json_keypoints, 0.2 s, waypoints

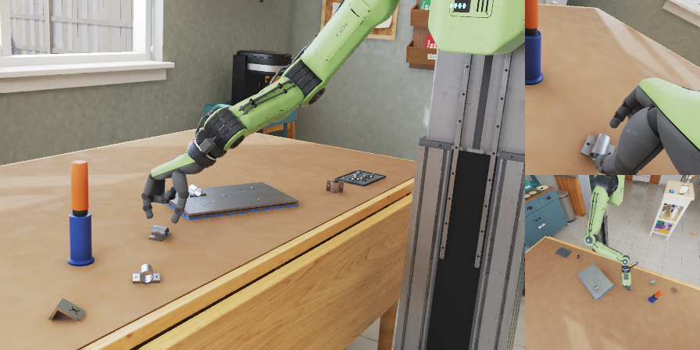R 407 -500 48, 21 2 -98, 27 -96 3, 25, tips 15 19 124, 15 75 126, 7 43 74, -10 40 66. Base. Camera 1346 330 466, -82 -52 -25, -54 84 5
{"arm": {"points": [382.0, -502.5, 165.0, 400.9, -477.8, 46.9, 413.2, -521.5, 48.5], "thumb": [15.1, 18.6, 124.0], "index": [15.3, 74.9, 125.6], "middle": [6.5, 43.2, 74.3], "ring": [-10.1, 40.5, 65.8]}, "base": [0.0, 0.0, 0.000]}

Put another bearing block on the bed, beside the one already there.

{"arm": {"points": [384.3, -506.2, 139.3, 402.5, -478.8, 21.7, 415.5, -522.3, 22.3], "thumb": [15.2, 18.3, 124.1], "index": [15.3, 75.0, 125.6], "middle": [6.5, 43.2, 74.4], "ring": [-10.1, 40.5, 65.9]}, "base": [0.9, 0.0, 0.000]}
